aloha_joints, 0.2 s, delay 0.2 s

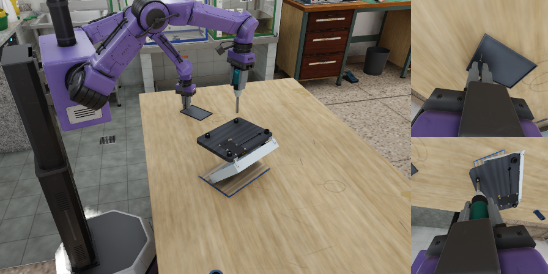R joints 141 5 6 69 19 -92 21, 584 -255 335, -9 -2 -100, 18 -98 0, 35. L joints 113 3 9 79 -6 -40 65, 560 212 31, 0 0 -100, 65 -76 0, 10. Torso joints 758. Base. Camera 7 -1210 827, 35 76 -55, 90 -43 -1
[1.965, 0.057, 0.157, 1.378, -0.102, -0.707, 1.139, 0.10, 2.457, 0.087, 0.101, 1.208, 0.330, -1.612, 0.372, 0.38, 0.758, 0.000, 0.000, 0.000]

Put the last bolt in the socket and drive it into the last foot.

[1.953, 0.054, 0.156, 1.371, -0.104, -0.700, 1.137, 0.10, 2.460, 0.087, 0.101, 1.210, 0.329, -1.613, 0.371, 0.01, 0.758, 0.000, 0.000, 0.000]
